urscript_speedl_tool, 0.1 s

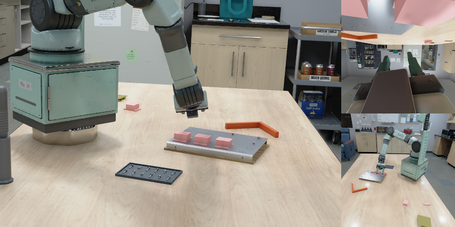R 85 403 1698, 11 41 91, -98 18 3, 50. Camera 502, 1 24 97, 100 -4 0

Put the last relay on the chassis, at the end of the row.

speedl(in_tool([-0.129, 0.068, 0.195, -0.49, 0.39, -0.46]), a=5)
rq_move(119)
